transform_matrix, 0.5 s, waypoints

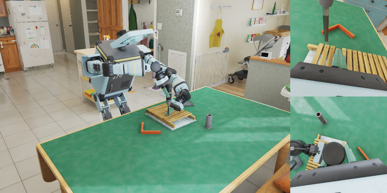R 695 -5 242, 45 22 -86, 43 -90 0, 36. L 652 24 68, -4 -85 -53, -100 4 0, 0. Base. Camera 1716 -1017 804, -73 57 -37, 62 78 0
right matrix: 0.782 0.427 0.455 0.695 0.366 -0.904 0.218 -0.005 0.504 -0.004 -0.863 0.242; gripper: 0.036
left matrix: -0.025 -0.999 -0.036 0.652 -0.530 0.044 -0.847 0.024 0.848 -0.002 -0.530 0.068; gripper: 0.000
base: 0.000 0.000 0.000

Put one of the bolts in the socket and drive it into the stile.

right matrix: 0.781 0.427 0.455 0.695 0.366 -0.904 0.219 -0.005 0.505 -0.004 -0.863 0.223; gripper: 0.026
left matrix: -0.026 -0.999 -0.036 0.651 -0.529 0.044 -0.847 0.023 0.848 -0.003 -0.530 0.060
